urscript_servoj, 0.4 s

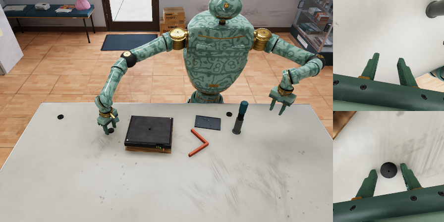R joints 81 66 -87 52 118 -86 -50, 495 -612 14, -1 0 -100, 87 -50 -1, 51. L joints 86 58 -70 114 -137 122 -33, 472 276 153, 0 -1 -100, -71 -71 0, 40. Torso joints 245. Base. Camera 1398 -279 991, -74 -2 -68, -2 100 0
servoj([1.4115, 1.1512, -1.5155, 0.9072, 2.0673, -1.5046, -0.8702]) # right
rq_move(136) # right
servoj([1.5010, 1.0061, -1.2294, 1.9819, -2.3977, 2.1287, -0.5763]) # left
rq_move(162) # left
set_torso([0.245])
set_base([0.000, 0.000, 0.0000])

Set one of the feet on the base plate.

servoj([1.4085, 1.1535, -1.5137, 0.9102, 2.0656, -1.4968, -0.8729]) # right
rq_move(145) # right
set_base([0.000, 0.000, 0.0001])
